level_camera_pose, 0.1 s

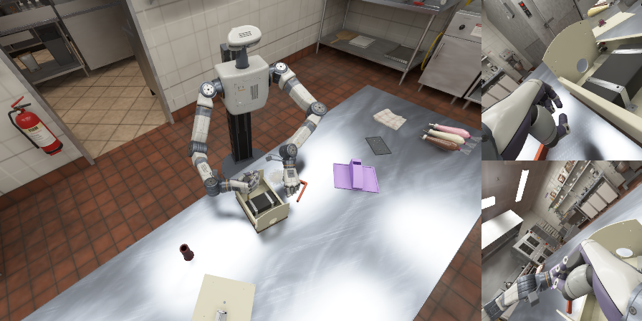R 22 873 674, 78 -2 63, 62 -8 -78, 0, tips 17 32 122, 22 43 123, 5 41 122, -10 39 75, -21 37 73. L 167 1022 654, -5 96 -29, -9 29 95, 3, tips 17 -34 107, 18 -61 108, 7 -44 74, -10 -40 66, -22 -39 60. Base. Camera 1075, -5 75 66, 100 7 0
R506718419578498563562492422000t500500500i500500500m500500500r500500500l500500500 L542756413495596471491529595003t500500500i500500500m500500500r500500500l500500500 B500500500

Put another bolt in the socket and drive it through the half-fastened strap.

R505717419578498563562492422000t500504499i499498500r500502491l501502486 L542756413495596471491529595004m500500499
